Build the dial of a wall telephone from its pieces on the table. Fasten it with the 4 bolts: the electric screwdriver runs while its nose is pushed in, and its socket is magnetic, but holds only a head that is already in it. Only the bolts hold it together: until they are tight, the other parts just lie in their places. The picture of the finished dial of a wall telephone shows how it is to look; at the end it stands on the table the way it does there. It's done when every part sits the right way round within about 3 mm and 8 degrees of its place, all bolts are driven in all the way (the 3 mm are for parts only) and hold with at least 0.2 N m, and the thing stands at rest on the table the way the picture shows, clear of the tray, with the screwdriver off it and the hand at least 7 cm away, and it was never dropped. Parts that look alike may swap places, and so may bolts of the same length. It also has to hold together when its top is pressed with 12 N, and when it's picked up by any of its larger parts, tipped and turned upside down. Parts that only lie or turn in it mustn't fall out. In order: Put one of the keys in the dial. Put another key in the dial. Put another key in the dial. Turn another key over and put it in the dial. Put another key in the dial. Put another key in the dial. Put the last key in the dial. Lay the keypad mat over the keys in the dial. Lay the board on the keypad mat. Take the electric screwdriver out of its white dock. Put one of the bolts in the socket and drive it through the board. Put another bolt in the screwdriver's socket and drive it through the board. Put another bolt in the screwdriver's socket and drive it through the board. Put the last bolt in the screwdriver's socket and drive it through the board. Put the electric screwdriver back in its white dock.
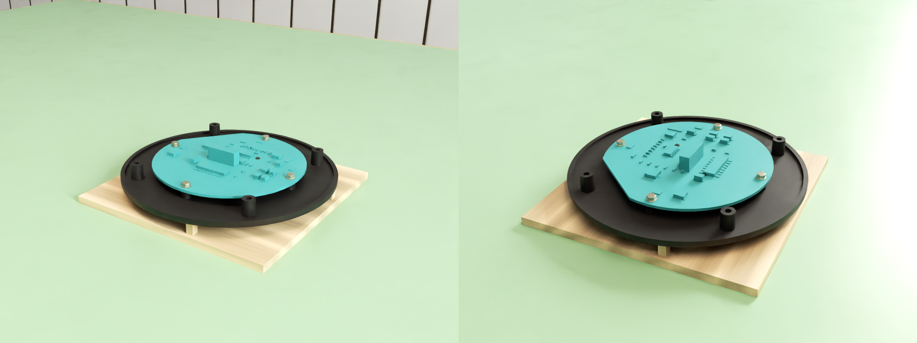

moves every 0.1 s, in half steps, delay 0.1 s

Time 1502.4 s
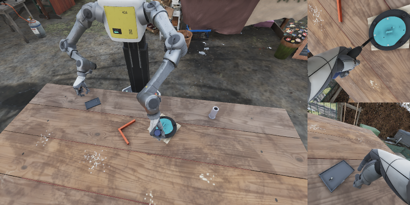C551 R361701439519596480436496423003t517536622i519565624m507547580r489544572e312654538 L518674336576553463562424518000t525419622i525418599m506449583r488462577e530598431

hold
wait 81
R503500503t500501500i500498500
R515504498500496500500t501504500i501495500
R528508493502492501500
R532510491503480505500t501504500i501495500
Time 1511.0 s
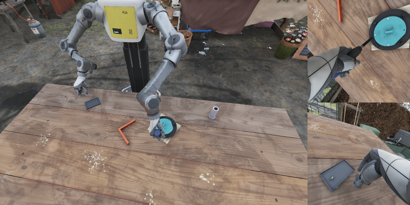C551 R362702439519596480437496422001t518537622i519563624m507547580r489544572e312655538 L518674336577553463562424519000t525419622i525418599m506449583r488462577e530598431

R531508492503470508500t501504500i500495500
R528506493503464508500t501504501i500495500
R527506494505462507500t501504500
R525506496503462508500t500501500i500498499e481476464
R522506496503462508500t500505498i501494497m500500498r500500498
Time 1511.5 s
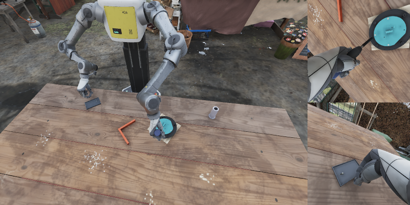C551 R370705436517598488460496409000t518543623i519557625m507547580r489544572e311653531 L518675336576553463562424519000t525419622i525418599m506449583r488462577e530598431

R522506496503462508500t500506498i501493497m500500496r500500497
R522504496502462510500i501494497r500500497
R521504497501462508500m500500497r500500497
R521506497501462508500m500500497r500500497
R521506497499462510500m500500497r500500497
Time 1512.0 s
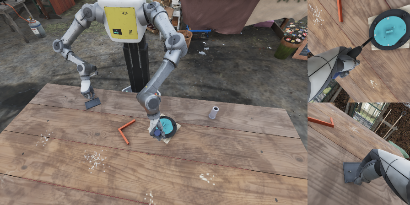C551 R376707435511599495493496400000t519544623i520555624m507547576r489544568e308647523 L518674336576553463562424519000t525419622i525418599m506449583r488462577e530598431

R521506497499462510500m500500497r500500497
R520506496498464509500m500500497r500501497e495474463
R520508496499466507500m500500497
R518510497498474506500m500501498r500501498
R515512498497482503500m500501498r500501498
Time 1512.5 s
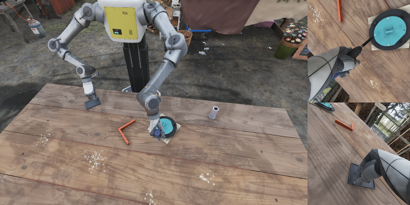C551 R380709434503600497524496403000t519544623i520555624m507547572r489544564e306641515 L518674336577553463562424519000t525419622i525418599m506449583r488462577e530598431

R508512499499490502500
R502510501
hold
R496502502
R491500498
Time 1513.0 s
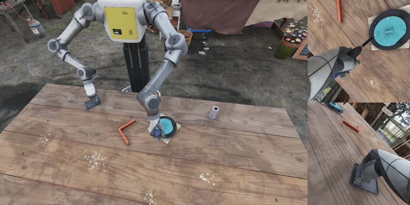C551 R382713433501600496536496407000t519544623i520555624m507548569r489545561e307642514 L518675336576553463562424519000t525419622i525418599m506449583r488462577e530598431

R486500495
R486500495
R486498495
R487498497
R486498498
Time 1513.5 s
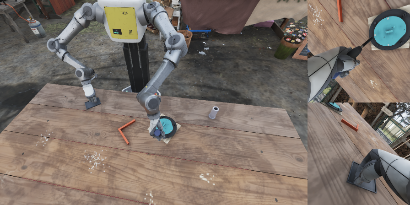C551 R379713431501600496535496407000t519544623i520555624m507548569r489545561e306640514 L518675336576553463562424519000t525419622i525418599m506449583r488462577e530598431

R487498499
R493498499
R499494502
R503486503
R499476502t500502498i500498498m499500502r500500502
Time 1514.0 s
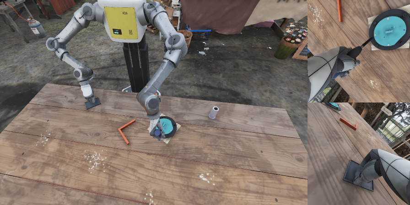C551 R377713431501600496535496407000t519544623i520555624m507548569r489545561e305639514 L518674336577553463562424519000t525419622i525418599m506449583r488462577e530598431

R490472499t499497499i499505499r500499506
R478476494t499493500i499509500m500499506r500497508
R473484492r500498507
R481490494m500500503
Rm500500502r500501502
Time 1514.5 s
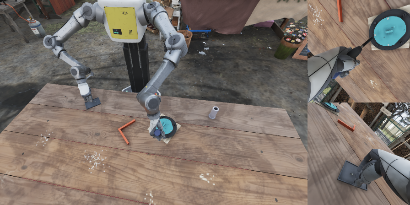C551 R373707429501600496535496407001t518538622i519563624m507547575r489543569e302634514 L518674336577553463562424519000t525419622i525418599m506449583r488462577e530598431

Rm500500502
Rm500500502
Rm500500502
Rm500500502
Rm500500502
Rm499500502
hold
Rm500500501
hold
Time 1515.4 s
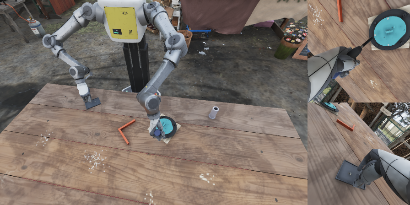C551 R372707429501600496535496407003t517537622i519565624m507547580r489544571e302633514 L518675336576553463562424519000t525419622i525418599m506449583r488462577e530598431

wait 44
R502500504501506498500
R502500507501514496500
R503502508502522494500
R501502508502530491500
R501502508504536490500e515532513
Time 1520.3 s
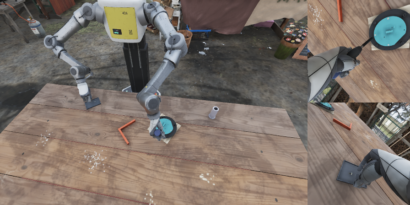C551 R373707430504600497527496404003t517537622i519565624m507547580r489544571e303636516 L518675336576553463562424519000t525419622i525418599m506449583r488462577e530598431

R503500508504538490500
R502500507501536490500
R502500507501536490500
R500500506499538492500
R502500507499538492500
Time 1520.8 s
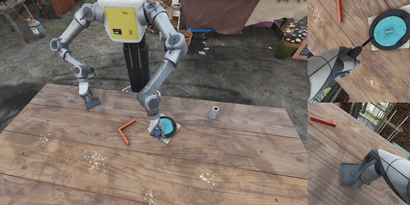C551 R373708431513599497493498400003t517537622i519565624m507547580r489544571e307645521 L518675336576553463562424519000t525419622i525418599m506449583r488462577e530598431

R502502507498536490500e523536513
R502502507498536490500
R502500507498538490500
R502500507495538490500
R503500508495538490500
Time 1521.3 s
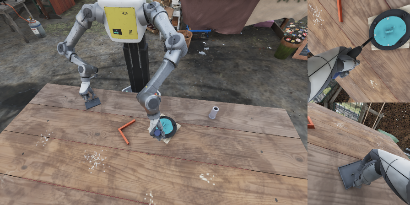C551 R374708432520598491463499407003t517537622i519565624m507547580r489544571e313655526 L518675336576553463562424519000t525419622i525418599m506449583r488462577e530598431

R503500508495536490500e535536512
R502500507494536492500
R502502507494536492500 L500496503
R503502508494538492500
R503502508492538493500e546536508
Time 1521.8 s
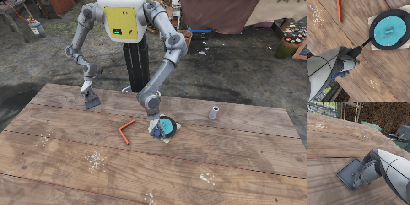C551 R374709434524595478432500427003t517537622i519565624m507547580r489544571e323665532 L518675336576553463562424519000t525419622i525418599m506449583r488462577e530598431

R503500508492538493500
R503500508492538493500
R503502508491536495500
R503502508490536496500e551530502
R503502508490538496500
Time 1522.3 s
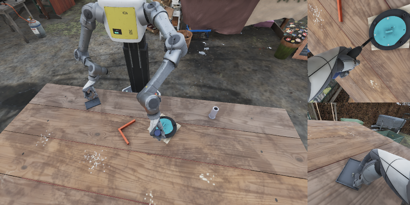C551 R375709435520591464411502455003t517537622i519565624m507547580r489544571e336675535 L518674336576553463562424519000t525419622i525418599m506449583r488462577e530598431

R505500510490538496500
R505502510490536496500
R506504511491534498500e549520495
R505504510493528499500
R505502510494520500500
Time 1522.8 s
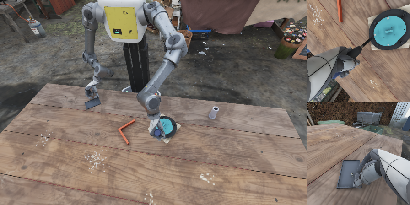C551 R376710436509587451401503486003t517537622i519565624m507547580r489544571e349681537 L518674336576553463562424519000t525419622i525418599m506449583r488462577e530598431

R503500505497512500500
R502498504
hold
hold
hold
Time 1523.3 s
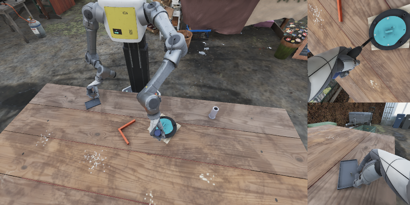C551 R377710437504585448400502496003t517537622i519565624m507547580r489544571e354683537 L518674336576553463562424519000t525419622i525418599m506449583r488462577e530598431

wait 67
R500500497t500498500i500501500
R502502483498506499500i500502500
R505508473498510499500
R505514473500514500500t500499500
R505518483500514500500
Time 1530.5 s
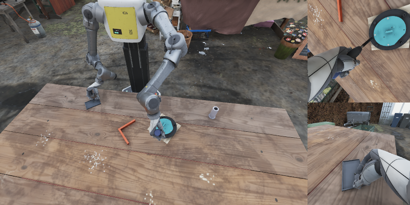C551 R377712433502585448400503501005t517535622i519567624m507547580r489544571e357684533 L518674336576553463562424519000t525419622i525418599m506449583r488462577e530598431

R502514494500510500500
R500506500
R500502503
Ri499500500e494498495
hold
